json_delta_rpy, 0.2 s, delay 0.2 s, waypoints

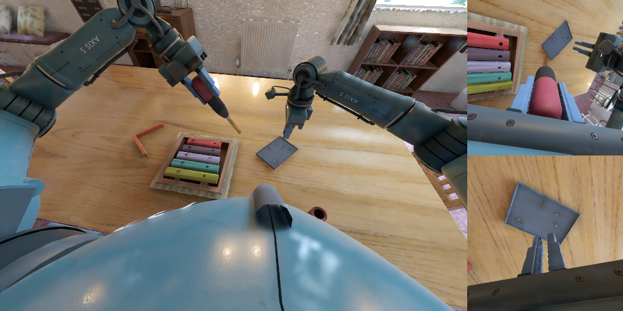R 524 -100 101, 0 0 -100, 100 -1 0, 10. L 471 147 252, 0 -58 -82, 1 -82 58, 35. Base. Camera 104 15 493, 59 11 -80, 18 -98 0

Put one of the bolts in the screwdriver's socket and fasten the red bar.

{"right": {"position": {"x": -0.8, "y": -0.9, "z": 0.6}, "rotation": {"roll": 0.0, "pitch": -0.1, "yaw": 0.5}}, "left": {"position": {"x": -1.4, "y": -1.4, "z": 1.9}, "rotation": {"roll": 0.1, "pitch": 0.1, "yaw": 0.0}, "grip": 0.00}, "base": {"forward": -0.9, "left": -1.4, "turn_left": 0.0}}
